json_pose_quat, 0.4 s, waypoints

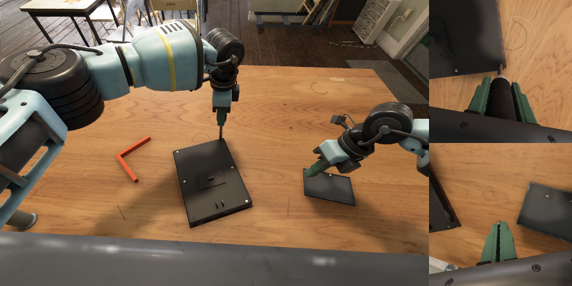R 430 -258 93, -6 33 -94, 25 -91 -33, 2. L 580 4 146, 0 0 -100, 100 0 0, 31. Base. Head 3 54. Camera 180 4 557, 59 3 -81, 5 -100 0
{"right": {"position": [0.430, -0.258, 0.093], "rotation": [0.167, -0.978, -0.128, 0.009], "gripper": 0.002}, "left": {"position": [0.580, 0.004, 0.146], "rotation": [0.001, -0.706, -0.708, 0.001], "gripper": 0.031}, "base": [0.000, 0.000, 0.000], "head": [0.051, 0.941]}

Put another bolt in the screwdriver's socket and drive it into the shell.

{"right": {"position": [0.438, -0.232, 0.103], "rotation": [0.313, -0.898, -0.306, -0.048], "gripper": 0.004}, "left": {"position": [0.580, 0.004, 0.142], "rotation": [0.000, -0.706, -0.708, -0.002], "gripper": 0.001}}
